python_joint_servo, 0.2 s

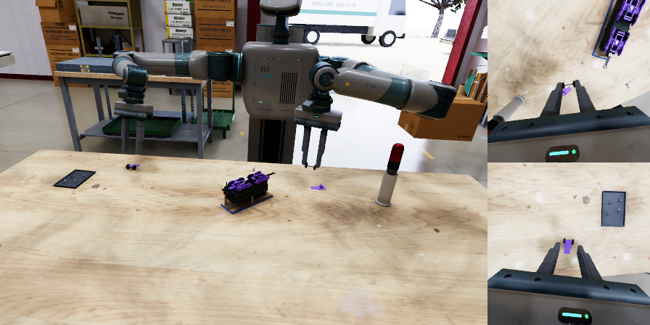R joints 97 103 -98 136 -103 79 46, 380 -524 74, 27 -6 -96, -21 -98 1, 44. L joints 88 31 -79 118 93 -100 65, 504 102 125, -1 1 -100, -39 -92 0, 32. Torso joints 579. Base. Camera 1369 -67 527, -90 -4 -44, -7 100 4
right.servo_j([1.699, 1.795, -1.708, 2.375, -1.803, 1.387, 0.811])
right.gripper.move(0.044)
left.servo_j([1.534, 0.536, -1.375, 2.059, 1.631, -1.749, 1.128])
left.gripper.move(0.032)
torso.move(0.579)
base.move(0.000, 0.000, 0.000)

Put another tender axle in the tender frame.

right.servo_j([1.699, 1.796, -1.708, 2.375, -1.803, 1.386, 0.810])
left.servo_j([1.543, 0.386, -1.383, 1.919, 1.605, -1.748, 1.013])
left.gripper.move(0.027)
